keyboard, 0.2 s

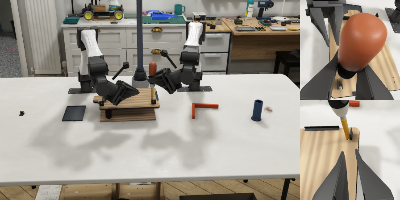R -58 677 1457, 80 56 22, 28 -2 -96, 17. L 5 623 1481, -88 46 14, 14 -3 99, 29. Camera 835, 0 44 90, 100 0 0

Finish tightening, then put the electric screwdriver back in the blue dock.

R> r2 w1 i1 L> x10
